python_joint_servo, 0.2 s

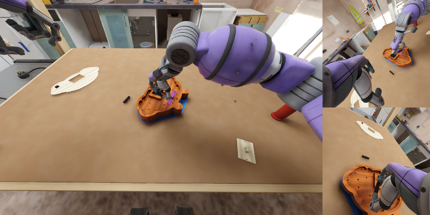R joints 118 29 -78 107 66 -78 36, 524 2 839, -8 -14 -99, 76 64 -15, 22, tips 16 21 107, 17 72 108, 7 44 67, -10 42 59. L joints 126 73 -52 106 104 -89 -3, 479 292 1032, 0 0 -100, -77 64 0, 32, tips 16 -15 108, 16 -79 108, 6 -44 74, -10 -40 66. Torso joints 270. Base. Head 0 50. Camera 203 0 1147, 64 0 -77, 0 -100 0
right.servo_j([2.059, 0.510, -1.369, 1.874, 1.154, -1.362, 0.634])
right.gripper.move(0.022)
right.move_thumb(0.016, 0.021, 0.107)
right.move_index(0.017, 0.072, 0.108)
right.move_middle(0.007, 0.044, 0.067)
right.move_ring(-0.010, 0.042, 0.059)
left.servo_j([2.191, 1.272, -0.912, 1.842, 1.808, -1.552, -0.052])
left.gripper.move(0.032)
left.move_thumb(0.016, -0.015, 0.108)
left.move_index(0.016, -0.079, 0.108)
left.move_middle(0.006, -0.044, 0.074)
left.move_ring(-0.010, -0.040, 0.066)
torso.move(0.270)
base.move(0.000, 0.000, 0.000)
head.move(0.000, 0.871)

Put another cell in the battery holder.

right.servo_j([2.044, 0.497, -1.361, 1.878, 1.091, -1.388, 0.799])
right.gripper.move(0.008)
right.move_thumb(0.017, 0.023, 0.106)
right.move_index(0.017, 0.069, 0.107)
right.move_ring(-0.010, 0.041, 0.059)
left.move_index(0.016, -0.078, 0.108)
